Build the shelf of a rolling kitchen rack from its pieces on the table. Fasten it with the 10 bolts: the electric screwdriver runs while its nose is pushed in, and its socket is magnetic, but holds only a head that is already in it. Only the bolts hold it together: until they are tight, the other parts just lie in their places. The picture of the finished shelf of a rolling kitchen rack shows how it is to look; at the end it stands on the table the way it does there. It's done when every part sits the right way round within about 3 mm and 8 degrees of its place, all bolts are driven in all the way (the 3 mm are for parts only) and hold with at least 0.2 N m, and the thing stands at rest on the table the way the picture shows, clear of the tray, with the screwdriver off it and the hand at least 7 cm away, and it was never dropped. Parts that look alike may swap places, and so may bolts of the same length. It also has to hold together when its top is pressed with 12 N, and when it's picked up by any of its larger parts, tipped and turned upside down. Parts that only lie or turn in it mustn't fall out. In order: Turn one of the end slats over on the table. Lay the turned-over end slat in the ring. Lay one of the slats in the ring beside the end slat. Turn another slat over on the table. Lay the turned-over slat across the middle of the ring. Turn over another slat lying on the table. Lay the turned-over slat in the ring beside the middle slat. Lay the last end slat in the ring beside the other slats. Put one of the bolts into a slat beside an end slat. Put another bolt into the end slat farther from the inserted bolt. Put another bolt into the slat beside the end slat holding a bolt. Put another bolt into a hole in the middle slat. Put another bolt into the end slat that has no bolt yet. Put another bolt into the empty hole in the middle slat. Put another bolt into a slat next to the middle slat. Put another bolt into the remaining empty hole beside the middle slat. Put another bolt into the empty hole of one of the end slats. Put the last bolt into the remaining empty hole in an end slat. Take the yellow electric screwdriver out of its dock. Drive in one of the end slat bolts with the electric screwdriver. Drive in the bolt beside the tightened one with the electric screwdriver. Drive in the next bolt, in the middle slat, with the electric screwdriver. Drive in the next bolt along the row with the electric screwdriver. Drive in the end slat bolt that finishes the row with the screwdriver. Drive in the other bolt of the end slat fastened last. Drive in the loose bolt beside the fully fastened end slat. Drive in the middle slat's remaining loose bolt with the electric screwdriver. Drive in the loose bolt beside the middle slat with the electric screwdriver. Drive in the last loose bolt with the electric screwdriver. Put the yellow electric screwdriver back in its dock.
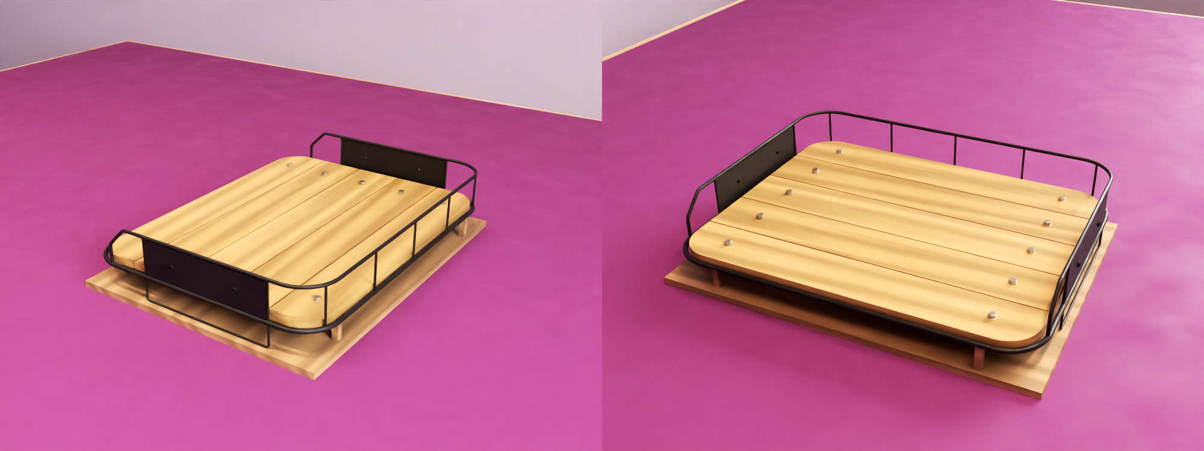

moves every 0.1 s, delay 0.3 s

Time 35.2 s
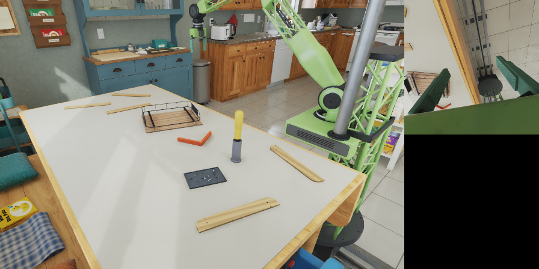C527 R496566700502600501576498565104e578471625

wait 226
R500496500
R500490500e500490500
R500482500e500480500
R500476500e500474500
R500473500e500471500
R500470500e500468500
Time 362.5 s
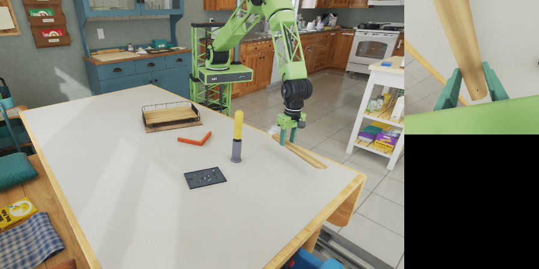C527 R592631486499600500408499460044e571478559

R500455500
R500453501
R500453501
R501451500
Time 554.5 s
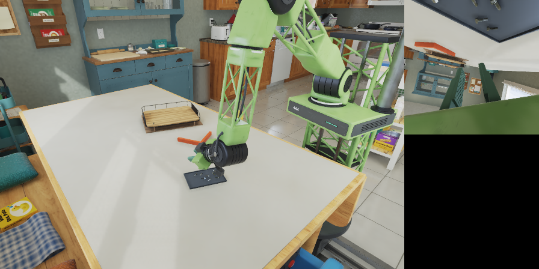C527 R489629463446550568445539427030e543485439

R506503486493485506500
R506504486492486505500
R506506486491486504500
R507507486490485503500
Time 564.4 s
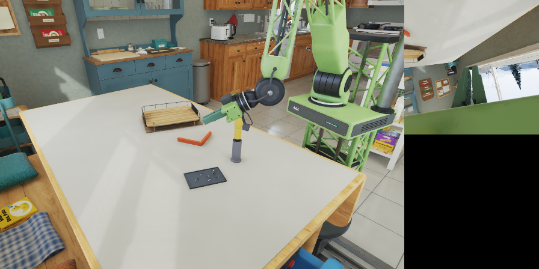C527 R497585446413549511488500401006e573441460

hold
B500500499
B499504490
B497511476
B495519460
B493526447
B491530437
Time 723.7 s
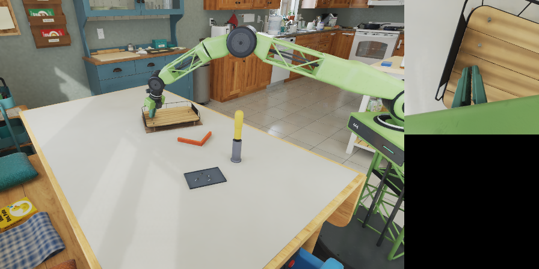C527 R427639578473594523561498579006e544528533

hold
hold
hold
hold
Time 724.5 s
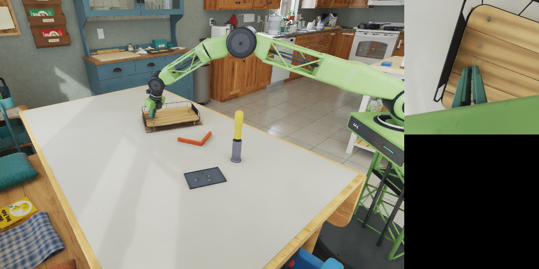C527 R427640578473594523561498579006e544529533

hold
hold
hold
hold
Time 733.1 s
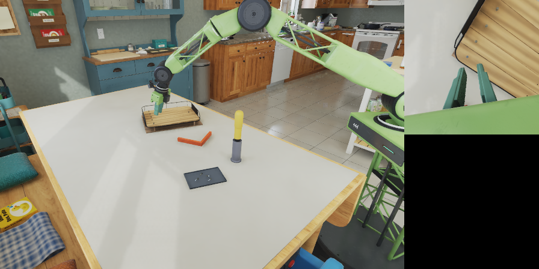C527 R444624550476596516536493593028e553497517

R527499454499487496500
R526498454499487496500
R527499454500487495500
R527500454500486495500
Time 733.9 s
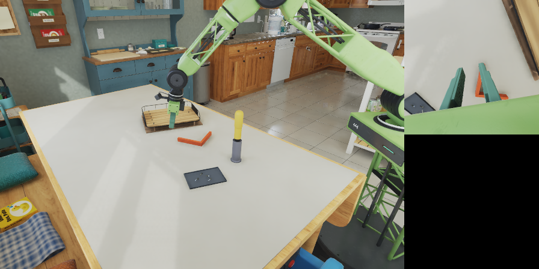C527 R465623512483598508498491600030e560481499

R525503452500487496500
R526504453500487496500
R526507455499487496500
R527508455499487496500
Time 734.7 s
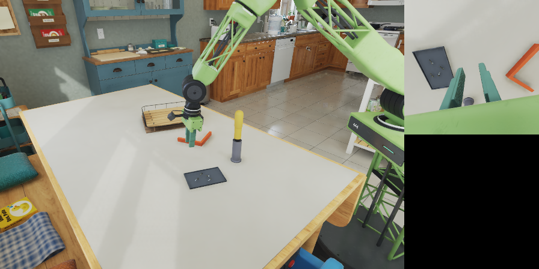C527 R488626473492600503459494591030e565472476

R524522461499489497500
R520523468500491497500
R514525476500493498500
R508520486
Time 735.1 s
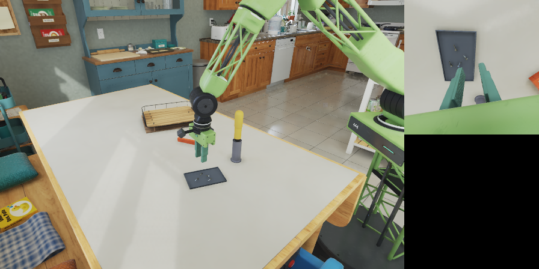C527 R500633454497600502442496581030e566473463

R504513495
R502507499
R501503500
R500501500500499500500
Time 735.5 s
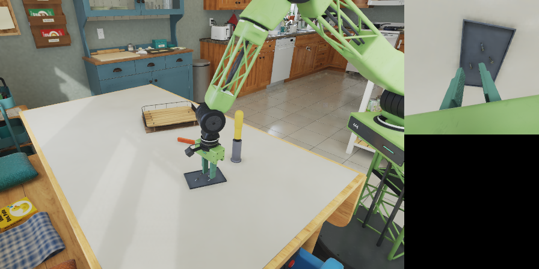C527 R506643444499600502434498575030e563479455

hold
hold
hold
hold
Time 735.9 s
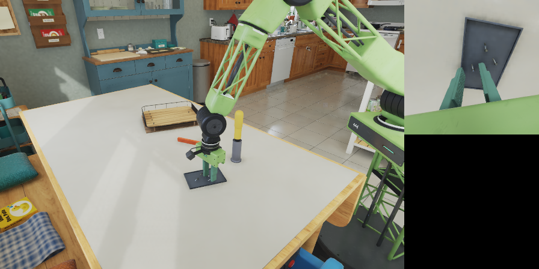C527 R507645443499600502434498575030e562480455

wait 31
R500501500500501500480
R501502501
R501504501500501500500
R501507501500502500500
R500508501
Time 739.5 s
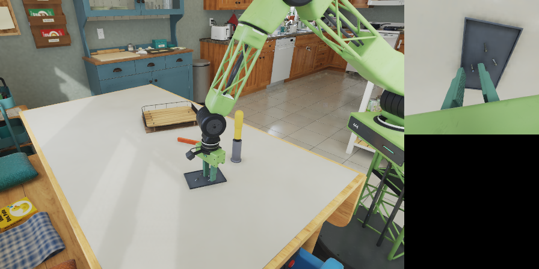C527 R507645443499600502434498575013e562480455

R498506500
R498503499
R499503499
hold
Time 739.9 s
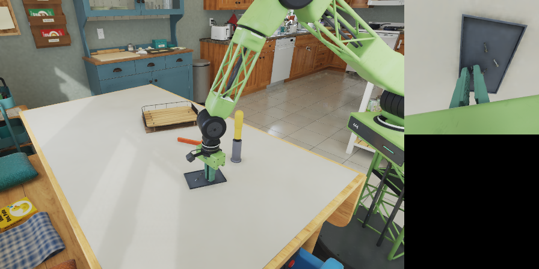C527 R507648444499600502435498576010e561482455

R500501500500500500490
R500500500
hold
hold
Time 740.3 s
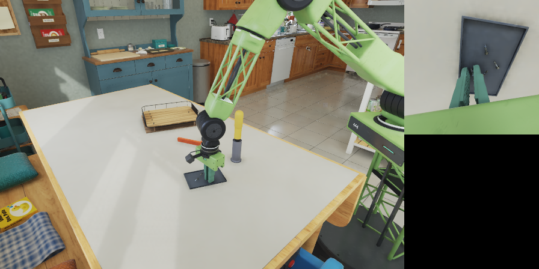C527 R506649444499600502435498576010e561483454

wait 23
R500499500
R500498500
R500497500
R500497500
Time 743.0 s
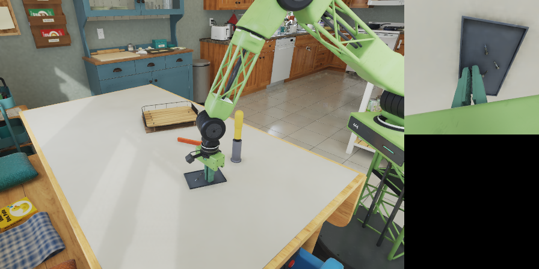C527 R506649444499600502435498576006e560483454

R500496500
R500495500500499500500
R501494500500496500500
R501494499500492500500
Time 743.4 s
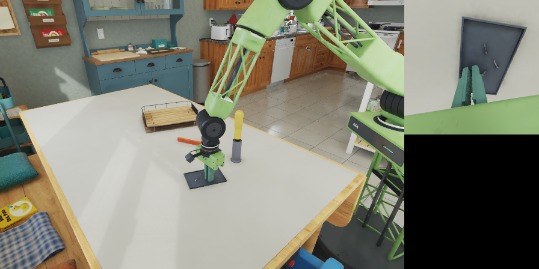C527 R506648443499600502435498576006e561482454

R500495499500488500500
R500498499500485499500
R500500500500484499500
R499501500500483500500
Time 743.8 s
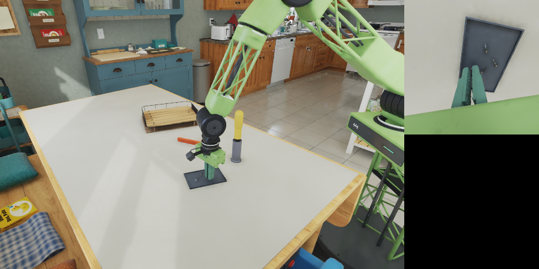C527 R507645443499600502429498570006e562480455

R499500499500483501500
R500500499500484500500
R500500499500484500500
R500501500500483500500
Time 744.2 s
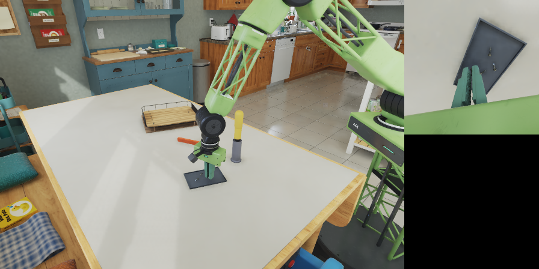C527 R506645443500600502416499553006e562480455

R500500499500483500500
R500500499500483500500
R500501499500483500500
R500501499500484500500
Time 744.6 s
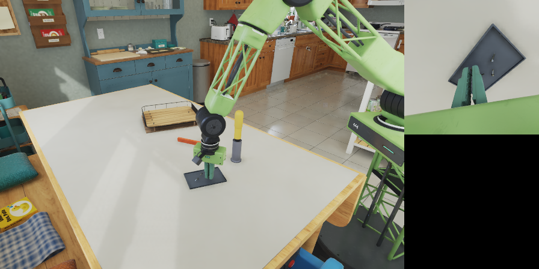C527 R506645443499600502404499527006e562480454

R500501499500484500500
R501500499500484500500
R501500499500485500500
R500500500500489500500
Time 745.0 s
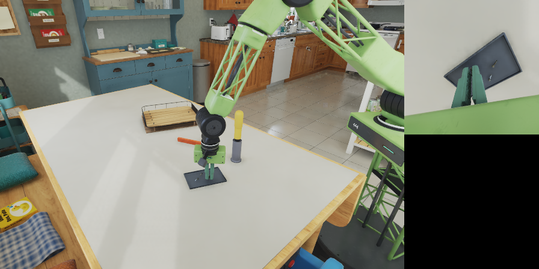C527 R506645442499600501400499503006e562481454

R500500500500493500500
hold
hold
hold
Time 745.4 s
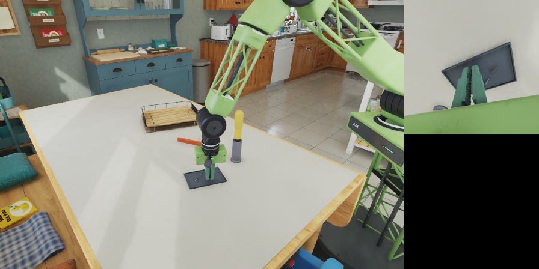C527 R507645442499600501401499484006e562481454

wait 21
R499502501
R499504501
R499505501
R499505500
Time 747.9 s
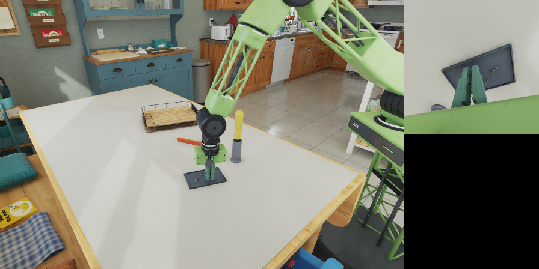C527 R507645442499600501402499482006e562481454

R499505500
R499504500
R500503500
R500502500500500500514
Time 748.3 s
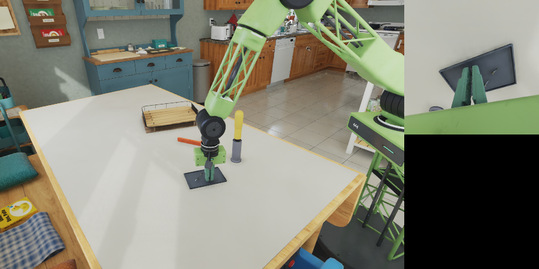C527 R506647442499600501402499482006e561482454

R500501500500500500505
hold
hold
hold
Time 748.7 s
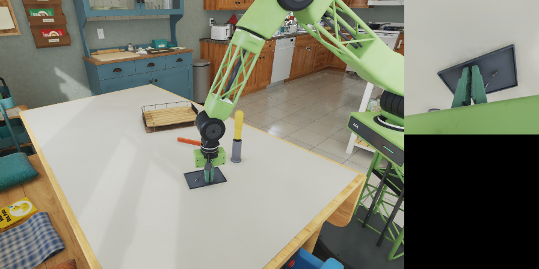C527 R506649442499600501402499482008e561483454

R500499500
R500497500500500500506
R500493500
R500491500500500500516
R500491500
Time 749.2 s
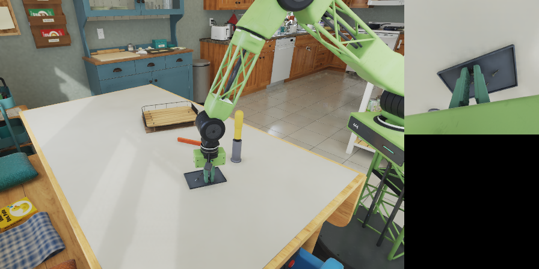C527 R506649442499600501402499482011e561483454

R499493500
hold
R500499500
hold
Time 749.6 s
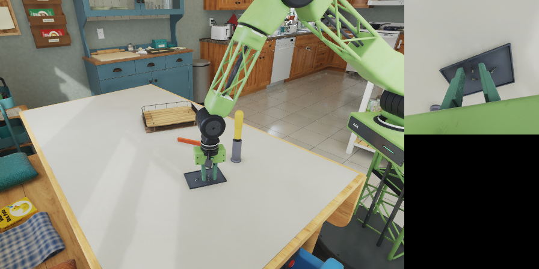C527 R506645442499600501402499482030e562480454

R500499500
hold
hold
hold
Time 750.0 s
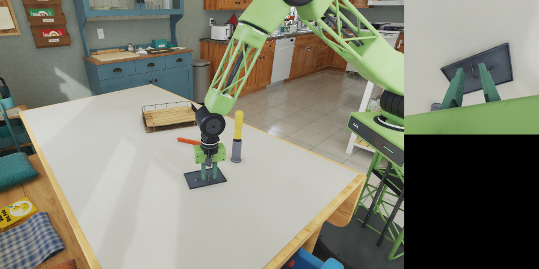C527 R506644442499600501402499482030e563480454

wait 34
R500497500
R500491500501499500500
R500487501502498498500
R502487503506496496500
R502490505509494495500
R503495506512493494500
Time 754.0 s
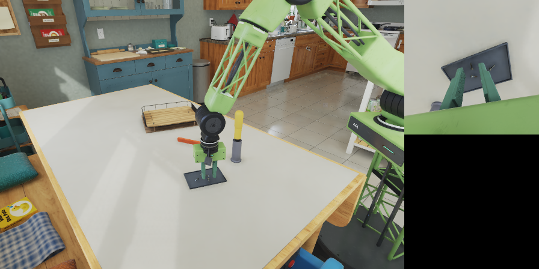C527 R506642442498600502402499481030e564479454

R503499507514492494500
R503501507515492495500
R503500507515492496500
R502499507515491497500
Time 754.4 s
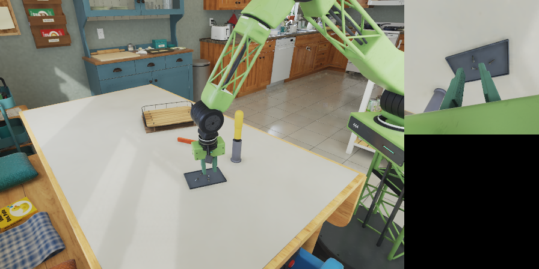C527 R507638444505599514404508474030e565478451

R501499507515490498500
R500498507515490500500
R500499506515490501500
R500499506514489502500
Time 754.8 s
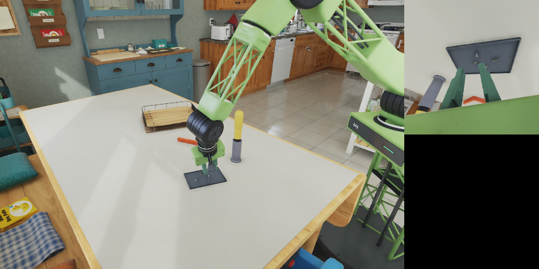C527 R508638448507592539409522464030e564483441

R499499506514489504500
R497498507513489505500
R496498508511488506500
R494498511510487507500
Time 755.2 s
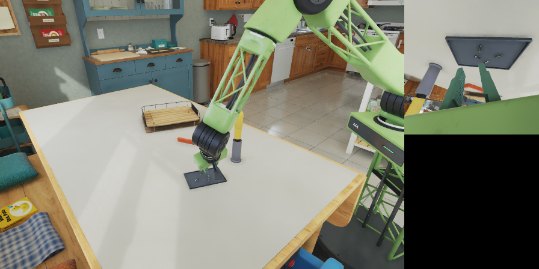C527 R507637450499583555414528457030e564485436

R494499513509487507500
R493499512508486508500
R493499509506486509500
R495498506505486509500
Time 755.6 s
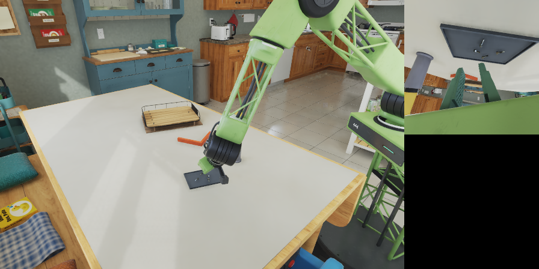C527 R505636454481572567420529447030e565486431

R496498503504486509500
R497498499502485509500
R498499495500485509500
R499500492499485509500
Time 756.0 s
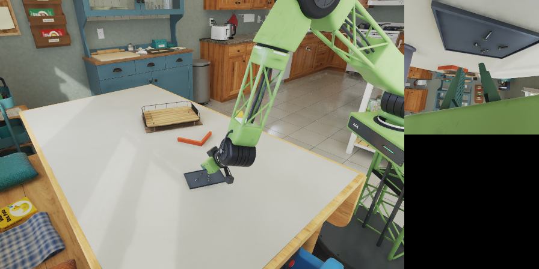C527 R502636458459562567429525434030e565487430

R500500489497485508500
R501500488496485507500
R501499490495485507500
R500500492494485507500
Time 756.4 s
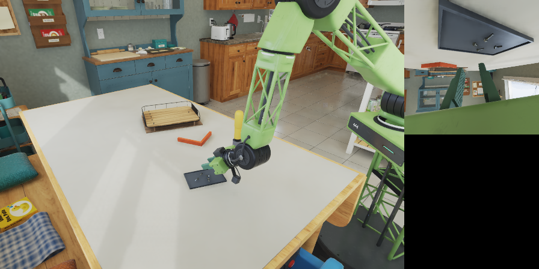C527 R501635456437555555443517419030e565487430

R500503495494487505500
R499509497496490504500
R498512498498494503500
R499511500
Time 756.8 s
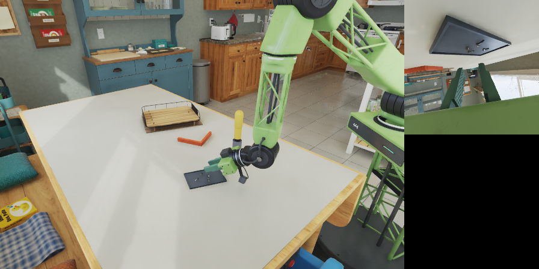C527 R502635451421551536461505408030e564487433

R500507500499499500500
R500505500
hold
hold
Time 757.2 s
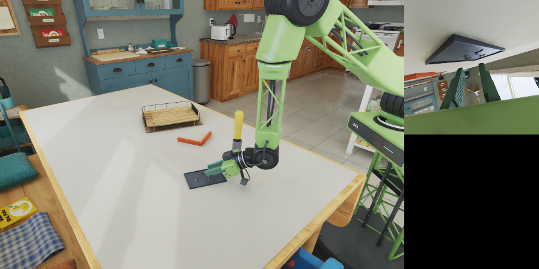C527 R502639450417549526470500404030e560492435

hold
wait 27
R500501500500500500482
R500502501500501500500
R500504502500502500483
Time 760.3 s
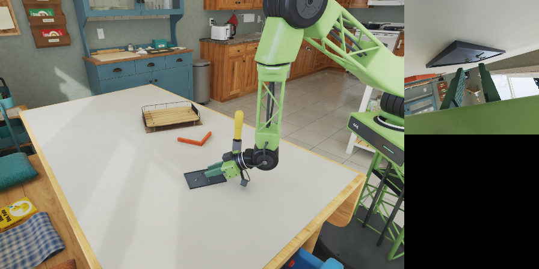C527 R502640450417549525471499404030e560493436

R499506503500503500500
R499507503
R499506502500501500500
R499505501500501500500
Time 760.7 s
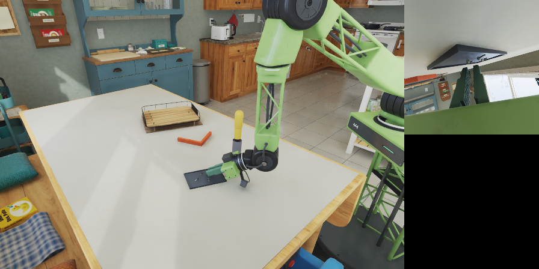C527 R502642450417549527469499405010e559494435

R499505500
R499504500
hold
R500502500500500500490
